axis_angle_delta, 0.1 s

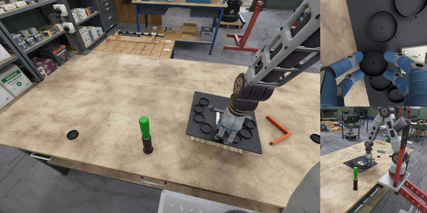R 637 11 113, 0 0 -100, 98 -20 0, 35, tips 19 -25 146, 18 25 146, -18 25 146, -18 -26 146. Base. Head 12 48. Camera 291 206 614, 66 14 -74, 20 -98 0

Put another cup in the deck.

position: 0.1 0.3 -0.4; gripper: 2.0; thumb: 0.0 0.9 -0.3; index: 0.1 -1.2 -0.3; middle: 0.0 -1.2 -0.4; ring: 0.0 1.2 -0.4
